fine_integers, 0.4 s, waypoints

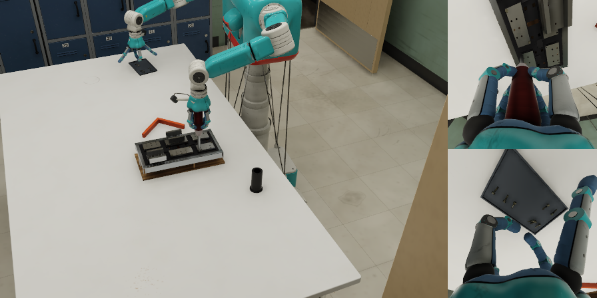R 534 -273 57, 1 0 -100, -17 99 0, 13, tips 0 -13 111, 94 0 111, 0 13 111, -94 0 111. L 418 539 186, 2 0 -100, 50 -87 1, 26, tips 0 21 122, 20 0 122, 0 -19 122, -19 0 122. Base. Camera 754 2011 1233, -22 -76 -61, -96 28 1
53414,-27300,5717,-2642,31246,-8,1251,0,-1301,11111,9381,0,11071,0,1291,11110,-9380,0,11072,41770,53860,18566,30284,8023,215,2638,0,2079,12217,2038,0,12213,0,-1899,12187,-1880,0,12178,0,0,0

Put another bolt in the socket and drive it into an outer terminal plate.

53470,-27239,5682,-2660,31278,14,1297,0,-1363,11108,9632,0,10826,0,1301,11105,-9631,0,10827,41703,53822,17831,30247,8002,99,1139,200,-918,10213,-1952,800,8921,1100,1103,10188,1016,1100,10285,19,0,0
